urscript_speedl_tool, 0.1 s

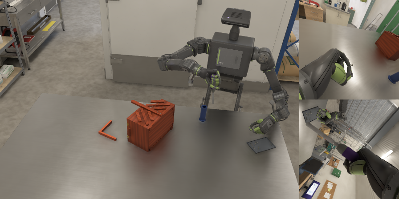R 387 930 1359, 23 13 -96, 97 0 23, 0, tips 35 63 103, 20 37 69, 6 35 69, -9 32 64, -21 38 54. L 632 1246 1379, -77 57 30, 35 -1 94, 0, tips 18 -40 105, 20 -52 107, 7 -45 63, -10 -43 56, -22 -42 51. Base. Camera 2090, 1 60 80, 100 -1 0

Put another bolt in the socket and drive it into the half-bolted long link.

speedl(in_tool([-0.002, 0.215, 0.083, -0.12, -0.01, 0.09]), a=5) # right
rq_move(255) # right
set_thumb([0.000, 0.000, 0.000]) # right
set_index([0.000, 0.000, 0.000]) # right
set_middle([0.000, 0.000, 0.000]) # right
set_ring([0.000, 0.000, 0.000]) # right
set_little([0.000, 0.000, 0.000]) # right
speedl(in_tool([0.071, 0.010, 0.081, 0.14, 0.67, -0.14]), a=5) # left
rq_move(255) # left
set_thumb([0.000, 0.000, 0.000]) # left
set_index([0.000, 0.000, 0.000]) # left
set_middle([0.000, 0.000, 0.000]) # left
set_ring([0.000, 0.000, 0.000]) # left
set_little([0.000, 0.000, 0.000]) # left
set_base([0.000, 0.000, 0.00])
